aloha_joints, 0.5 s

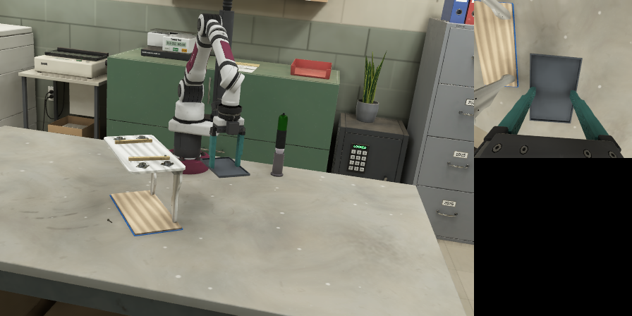R joints -30 30 92 -18 68 -24, 371 214 168, 0 0 -100, -57 82 0, 71. Camera 1778 473 669, -94 -15 -32, -19 98 9
[-0.523, 0.524, 1.607, -0.322, 1.190, -0.414, 0.88]

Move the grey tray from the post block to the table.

[-0.606, 0.722, 1.502, -0.283, 1.073, -0.269, 1.00]
